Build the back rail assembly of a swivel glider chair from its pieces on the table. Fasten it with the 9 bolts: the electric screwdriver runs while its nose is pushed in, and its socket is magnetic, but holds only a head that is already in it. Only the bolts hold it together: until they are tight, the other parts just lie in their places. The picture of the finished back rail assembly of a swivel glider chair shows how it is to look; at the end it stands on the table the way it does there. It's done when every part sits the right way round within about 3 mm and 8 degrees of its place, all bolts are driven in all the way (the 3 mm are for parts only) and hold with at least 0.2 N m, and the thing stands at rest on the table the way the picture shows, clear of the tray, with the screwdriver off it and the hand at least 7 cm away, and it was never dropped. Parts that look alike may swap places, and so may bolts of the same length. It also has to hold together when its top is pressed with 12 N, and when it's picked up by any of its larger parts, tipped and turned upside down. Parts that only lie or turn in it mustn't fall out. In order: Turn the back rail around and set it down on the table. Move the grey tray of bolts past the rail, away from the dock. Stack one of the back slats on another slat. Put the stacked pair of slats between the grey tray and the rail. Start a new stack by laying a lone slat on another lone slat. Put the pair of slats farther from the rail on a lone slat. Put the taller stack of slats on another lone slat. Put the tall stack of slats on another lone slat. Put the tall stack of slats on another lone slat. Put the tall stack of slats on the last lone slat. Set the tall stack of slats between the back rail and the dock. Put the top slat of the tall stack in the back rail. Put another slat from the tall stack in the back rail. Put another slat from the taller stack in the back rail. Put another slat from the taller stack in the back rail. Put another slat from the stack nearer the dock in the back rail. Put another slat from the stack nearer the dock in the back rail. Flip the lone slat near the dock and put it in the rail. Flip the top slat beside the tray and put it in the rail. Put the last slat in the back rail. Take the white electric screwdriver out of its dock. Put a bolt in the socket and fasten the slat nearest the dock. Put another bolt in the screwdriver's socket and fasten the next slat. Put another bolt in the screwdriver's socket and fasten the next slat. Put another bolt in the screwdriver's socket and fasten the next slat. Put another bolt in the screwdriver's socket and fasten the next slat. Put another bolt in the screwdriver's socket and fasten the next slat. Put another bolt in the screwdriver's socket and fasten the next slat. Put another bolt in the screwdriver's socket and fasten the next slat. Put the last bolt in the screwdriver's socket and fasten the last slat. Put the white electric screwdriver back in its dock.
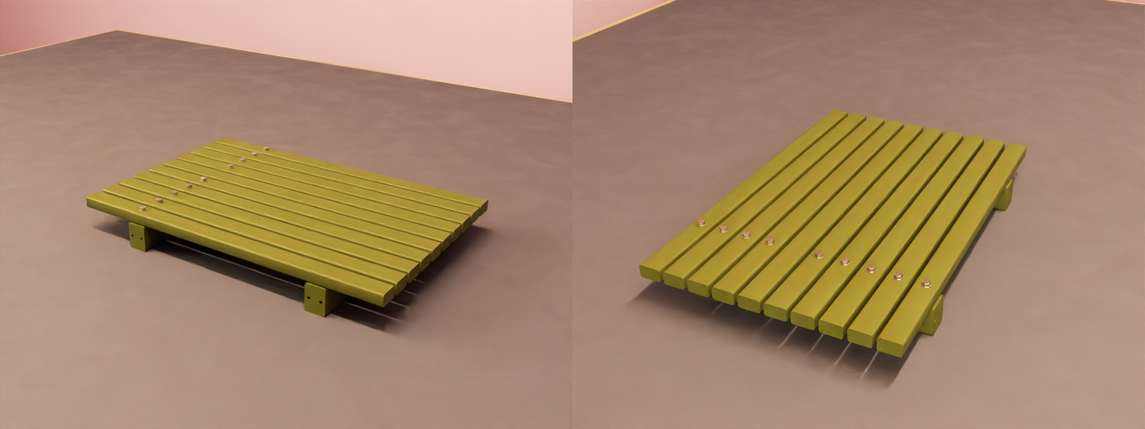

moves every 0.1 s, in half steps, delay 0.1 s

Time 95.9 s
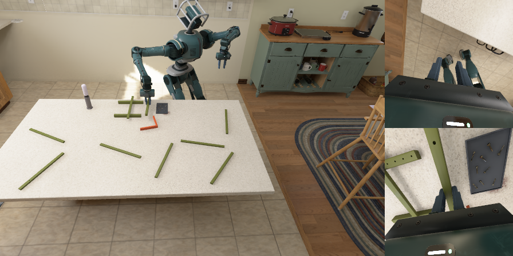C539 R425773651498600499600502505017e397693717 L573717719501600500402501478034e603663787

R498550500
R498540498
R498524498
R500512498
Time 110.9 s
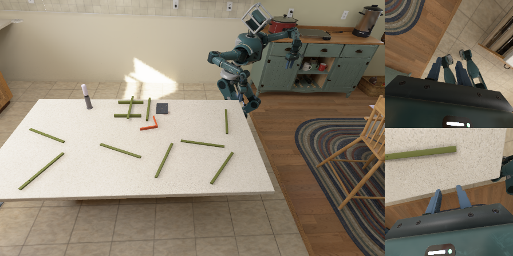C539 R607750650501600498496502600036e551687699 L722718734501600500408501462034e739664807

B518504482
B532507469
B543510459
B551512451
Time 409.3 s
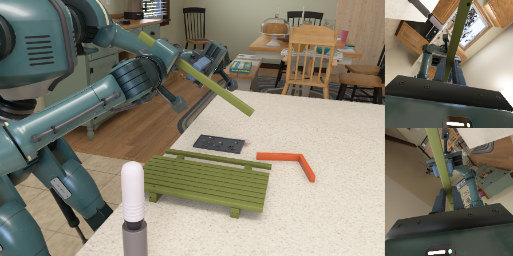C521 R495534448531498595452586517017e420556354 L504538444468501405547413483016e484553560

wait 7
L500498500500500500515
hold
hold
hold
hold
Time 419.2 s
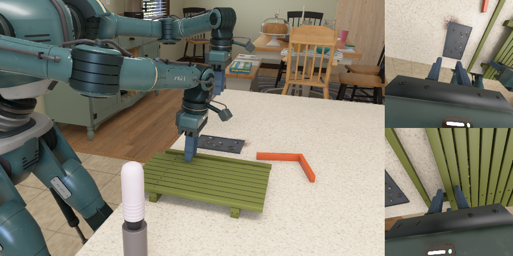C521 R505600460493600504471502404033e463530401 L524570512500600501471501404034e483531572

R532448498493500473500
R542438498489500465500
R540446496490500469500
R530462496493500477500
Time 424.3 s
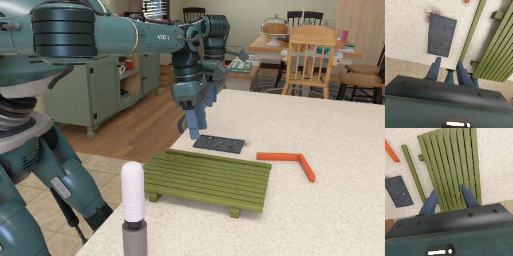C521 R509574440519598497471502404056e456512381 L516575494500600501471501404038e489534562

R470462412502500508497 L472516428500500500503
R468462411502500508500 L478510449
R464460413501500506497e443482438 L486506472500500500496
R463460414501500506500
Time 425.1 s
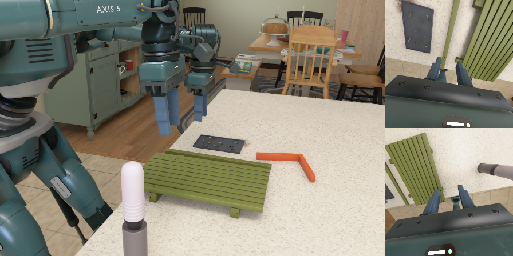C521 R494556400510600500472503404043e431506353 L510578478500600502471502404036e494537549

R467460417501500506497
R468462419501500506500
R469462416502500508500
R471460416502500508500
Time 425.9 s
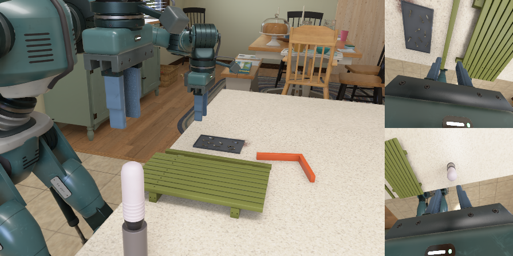C521 R481541367501600502472503404036e411505344 L510578478500600502471502404036e494537549

R500500498500500500495
R500500500
hold
hold
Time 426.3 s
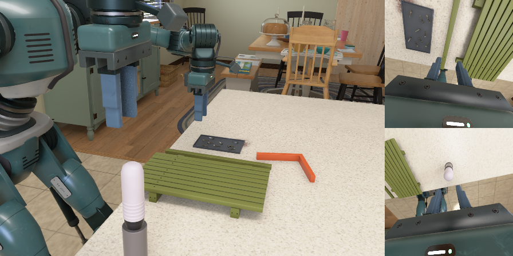C521 R481540365500600502471502404034e411504344 L510578478500600502471502404036e494537549

hold
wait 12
L500502500500500500497
L498518500500500500507
L498538502500500500497
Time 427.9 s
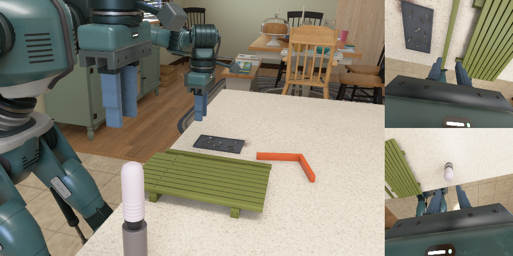C521 R481540365500600502471502404034e411504344 L510578478500600502471502404033e494537549

L500564508
L498588511
L500594510
L502584508
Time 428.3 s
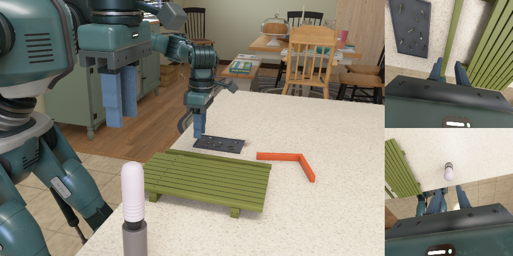C521 R481539365500600502471502404034e411504344 L509592479500600502471502404030e492543551

L501564506
L500542502
L500524502
L500512502
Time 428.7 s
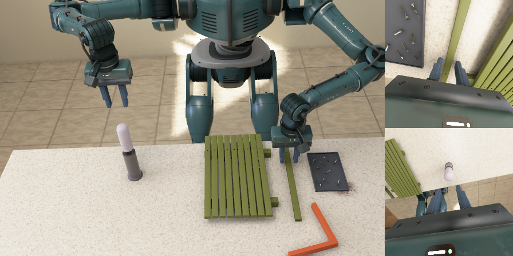C544 R432672464502600500400502503034e393636526 L551739466502600501400502503030e615681505

L500506500
L500504500
hold
hold
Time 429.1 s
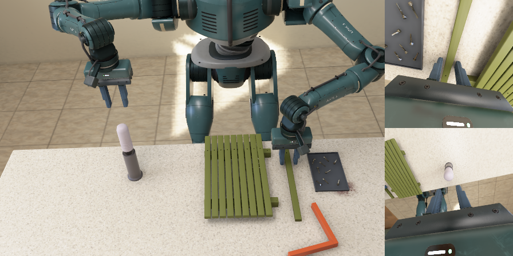C544 R432672464502600500400502503034e393636526 L551741466502600501400502503030e615682505

L500500500500500500470
hold
hold
hold
hold
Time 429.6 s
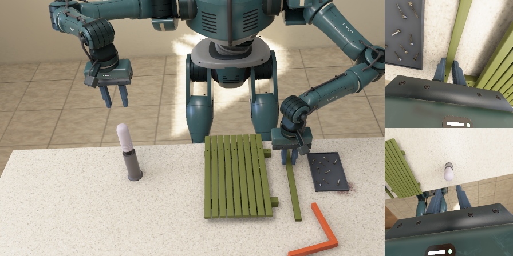C544 R432672464502600500400502503034e393636526 L551741466502600501400502503017e615682505

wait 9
L498494500
L498482502
L500458500
L500436498
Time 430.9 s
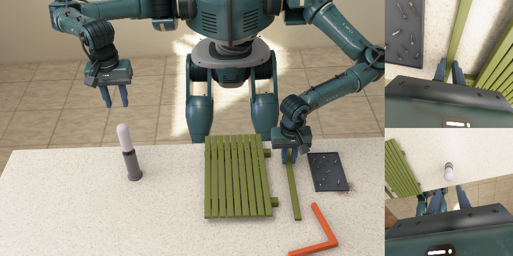C544 R432672464502600500400502503034e393636526 L551739466502600501400502503017e615681505

L494424494e501464486
L487420491
L473422486
L463434483
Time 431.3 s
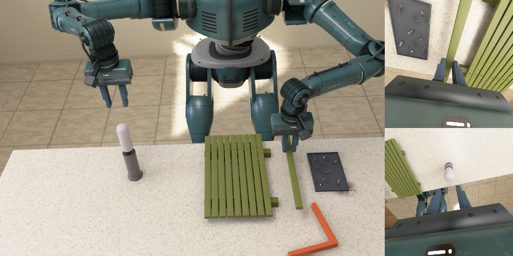C544 R432672464502600500400502503034e393636526 L550723465502600500400502503017e614674502

L467450484
L479468488
L490486495
hold
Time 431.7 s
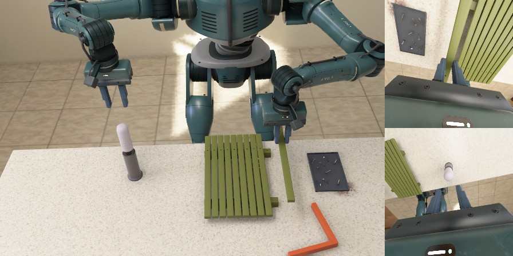C544 R432672464502600500400502503034e393636526 L543712462502600501400502503017e608670496

hold
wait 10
L500500500
L494514504500498500500
L485532509502498500500
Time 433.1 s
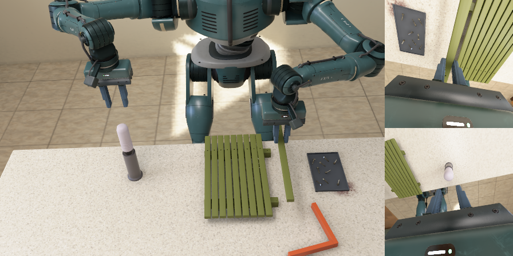C544 R432672464502600500400502503034e393636526 L543712462502600501400502503017e608670496

L475554518504500500500
L470574526504500500500
L474572522504500500500
L485558511
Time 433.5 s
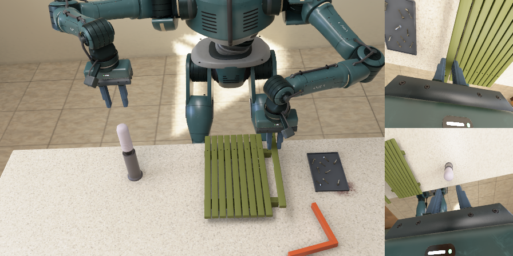C544 R432672464502600500400502503034e393636526 L538723466502600503400502502017e605676496

L492540503
L496522500
L498510498
L502504498
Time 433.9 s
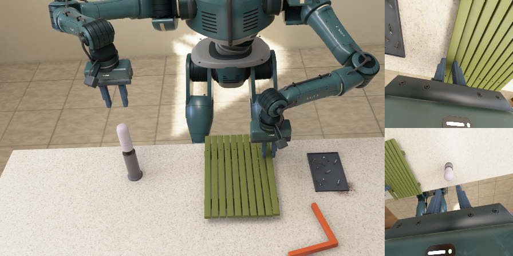C544 R432672464502600500400502503034e393636526 L536732467502600504400501502017e603681497

L504502500502500500500
L504502500e502494498
L504500500
L506500498504500500500
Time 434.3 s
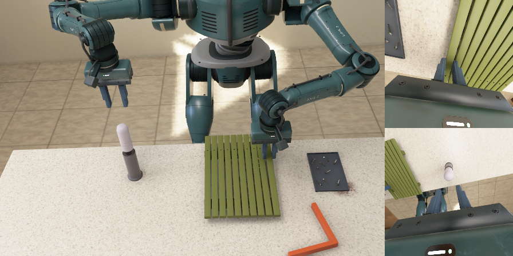C544 R432672464502600500400502503034e393636526 L536733467501600504400501502017e603680497

hold
hold
L498500500
L492500499
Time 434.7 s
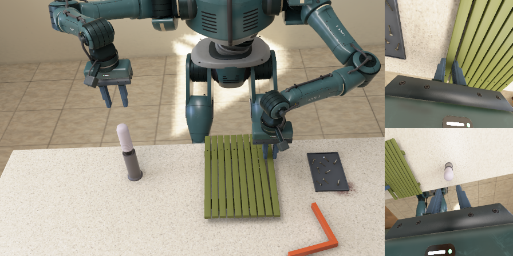C544 R432672464502600500400502503034e393636526 L537733466501600505400501503017e604680497

L492500499
hold
L502500498502500500500
L506500498
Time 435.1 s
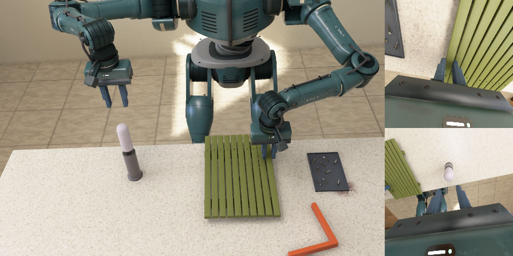C544 R432672464502600500400502503034e393636526 L536733466502600506400502501016e602680497

L508500499
hold
L500500498
L496502498
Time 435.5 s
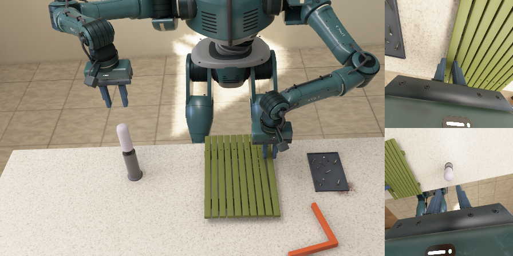C544 R432672464502600500400502503034e393636526 L536733466501600506400501503016e603680497

L496502498
hold
L500500498
L502500500
hold
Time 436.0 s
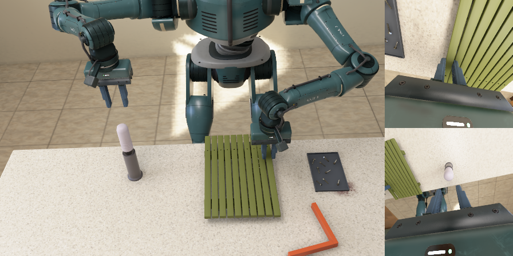C544 R432672464502600500400502503034e393636526 L536733466502600506400501501016e602680497

L502500500500500500515
L500500500500500500504
hold
hold
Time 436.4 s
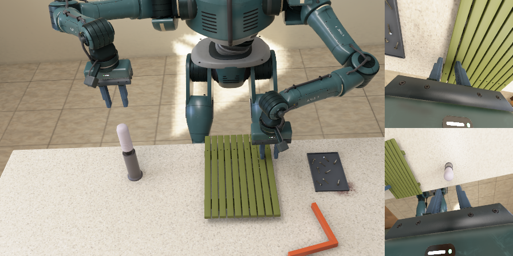C544 R432672464502600500400502503034e393636526 L536733466501600506400501502025e603680497

L500500500500500500503
L500498500
L500492500500500500527
L503476492494500500500
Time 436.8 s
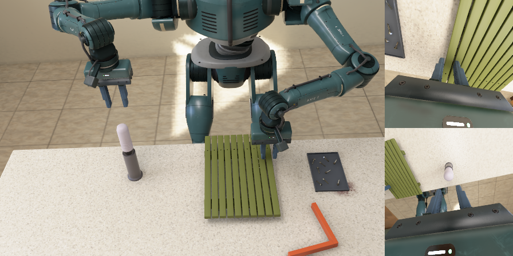C544 R432672464502600500400502503034e393636526 L536733466501600506400501502023e602680497

L503460482484500501534
L506446468472500500500
L509440461464500499500
L509446463468502500500
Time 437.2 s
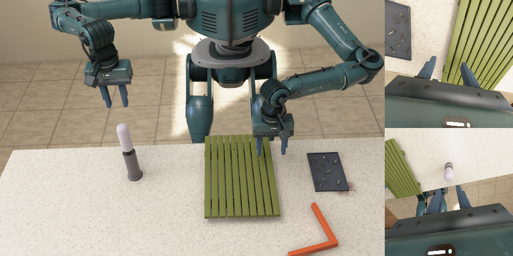C544 R432672464502600500400502503034e393636526 L537725463501600495400501501059e605677497

L506464474478502500500
L503482486488500501500
L500494494
hold
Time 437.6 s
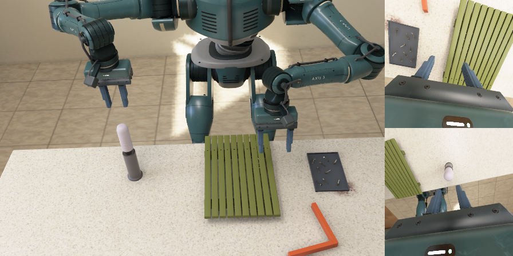C544 R432672464502600500400502503034e393636526 L538716456501597476400501502066e607673497

hold
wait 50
R500504500500500500536 L506500502500500500491
R500510500 L524498506504500500500
R498516500 L545496509508500501486
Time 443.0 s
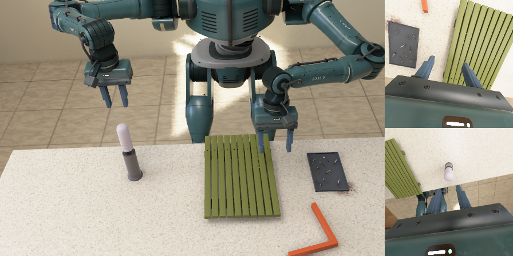C544 R432672464502600500400502503035e393636526 L539716457501597476400501502063e608673497

R498520500500498500500 L573494517512500499500e554484530
R500518502 L591494522516500499491
R500508502 L594492525516500499500
L594492527516502499494
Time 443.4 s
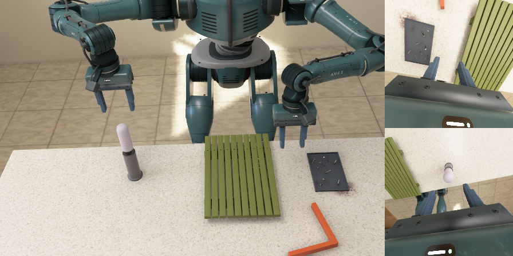C544 R432676464502600500400502502071e393638526 L553715460501599485400501502040e619670504

L594492527518502499500
L587492522516500499500
L561494514512500499500
L537496509
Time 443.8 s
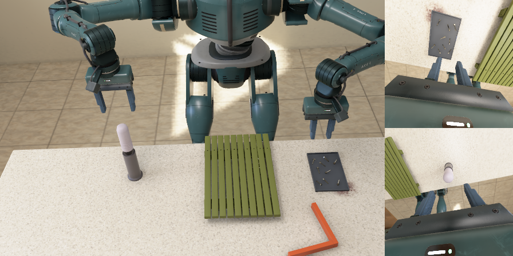C544 R432676464502600500400502502070e393638526 L574713466501600497400501503034e631667515

hold
L502500500502500500500
hold
hold
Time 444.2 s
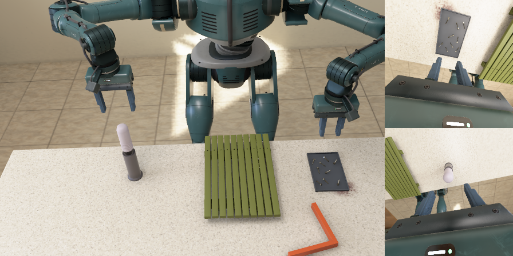C544 R432676464502600500400502502070e393638526 L579712467501600500400501503034e633666517

hold
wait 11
R500504498500500500503
R499518492
R499536486500500500488
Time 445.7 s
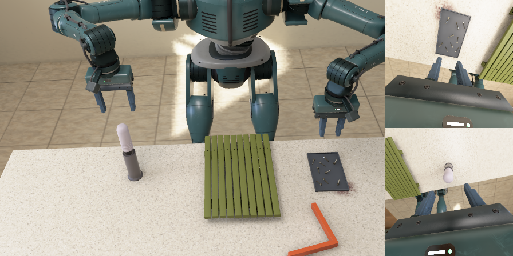C544 R432676464502600500400502502070e393638526 L579712467501600501400501503034e633666517

R499556486
R501572488500500500480
R499574492
R498570496
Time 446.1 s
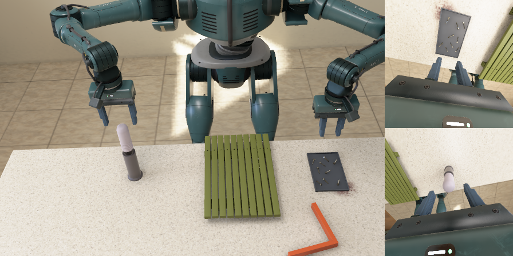C544 R432688461502600501400502502064e393642525 L579712467501600501400501503034e633666517

R498560500e498514502
R498546500 Le502494500
R500528500
R502518502
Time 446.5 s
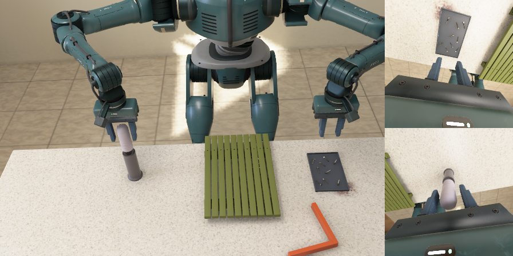C544 R431701460502600501400502502050e392646525 L579713467501600501400501503034e633666517

R502510502
R500504500
R500502500
hold
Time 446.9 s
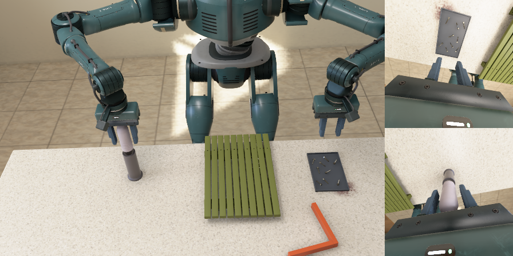C544 R431704460502600500400502502050e392647525 L579712467501600501400501503034e633666517

R500500500500500500460
R500500500500500500460
R500500500500500500460
R500500500500500500465
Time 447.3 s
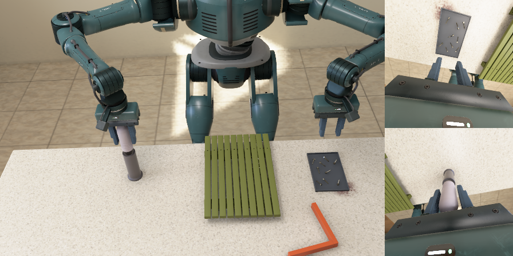C544 R431704460502600500400502502035e392647525 L579712467501600501400501503034e633666517

hold
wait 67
R500496500 L498504496500500500488
R500490500 L493512487
R500472500 L486526475500500500483
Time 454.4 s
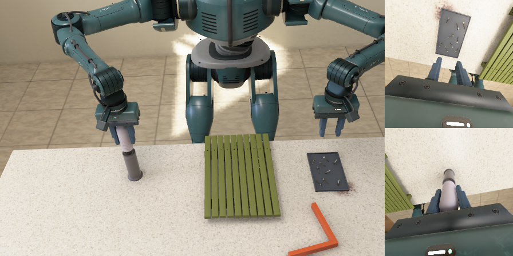C544 R431704460502600500400502502034e392647525 L578713466501600501400501503029e633666517

R500452502 L477542456
R500434500 L476554448
R498422498 L479560454500502500500
R502414498 L484554469
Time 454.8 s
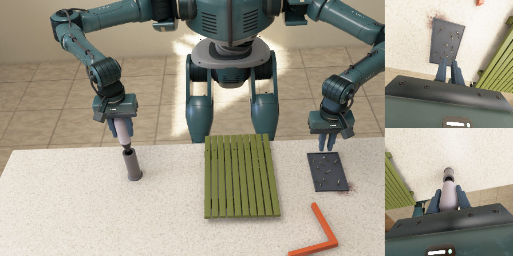C544 R431695461502600500400502502034e392644525 L574721458501600501400501503012e626670511

R502414500 L491542483
R510424503 L496526494
R530436502 L500512498498500500500
R556456508e521472479
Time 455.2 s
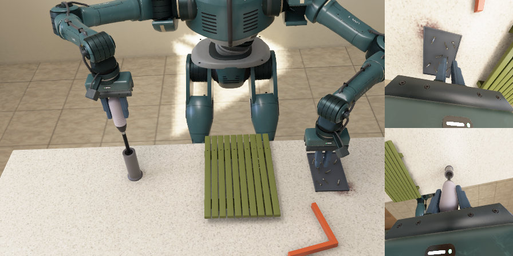C544 R431679460502600500400502502034e394638524 L572730453501600501400501504012e622674508

R577478513
R593496517 L500500502
R599508517
R599516517e539490463
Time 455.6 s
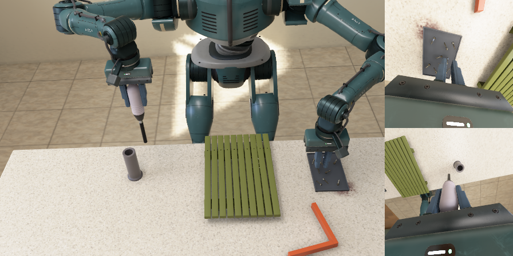C544 R448671463502600500400502502034e400634518 L572731453501600500400501504012e622674508

R597520517
R595518517
R595518515
R595518515e557490460
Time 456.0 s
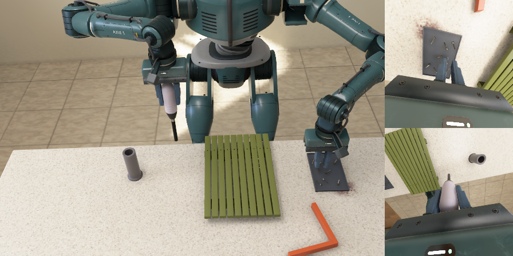C544 R470676467502600500400502502034e409633510 L572731453501600500400501504012e622674508

R595520515
R593520515
R591520512
R579516512
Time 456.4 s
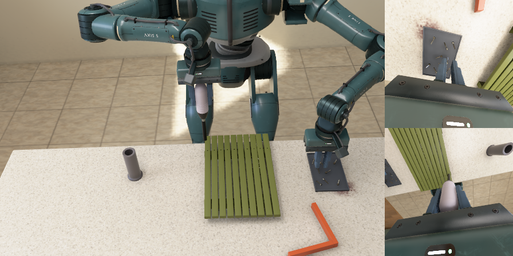C544 R491680470502600501400502502034e423632501 L572731453501600500400501504012e622674508

R558510508
R534504504e529494492
R514502501
R502498500
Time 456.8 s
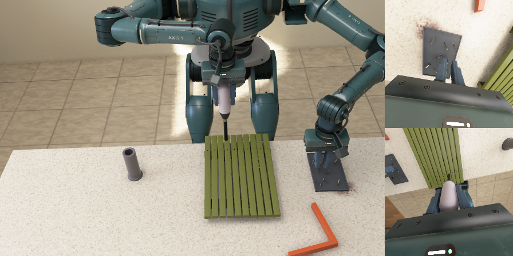C544 R504683472502600501400502502034e433632496 L572731453501600500400501504012e622674508

hold
hold
hold
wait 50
L506504506500492500500
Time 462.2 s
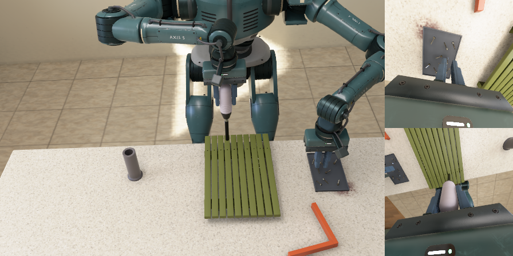C544 R505683472502600501400502502034e434631496 L572731453501600500400501504012e622674508

L511510517500480500500
L520516529500466500500
L527520538500454500500
L531524540500448500500
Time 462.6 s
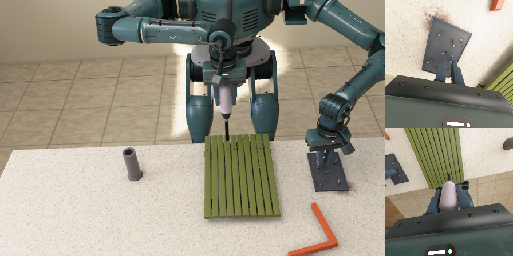C544 R505683472502600501400502502034e434631496 L575734458501600501401501485012e625674511

L529526540500450500500
L522524532500462500500
L515522521500476500500
L507516509500488500500
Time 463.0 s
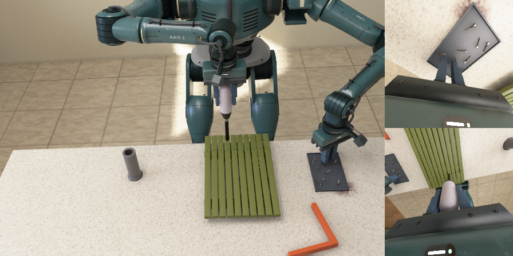C544 R505683472502600501400502502034e434631496 L580739466501600501412501453012e631676519

L504510502
hold
L500504500
L500504500
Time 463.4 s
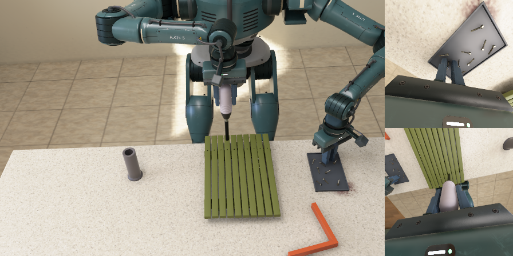C544 R505683472502600501400502502034e434631496 L581741466501600501413501450012e632676520

hold
L500502500
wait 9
L500502500500500500488
hold
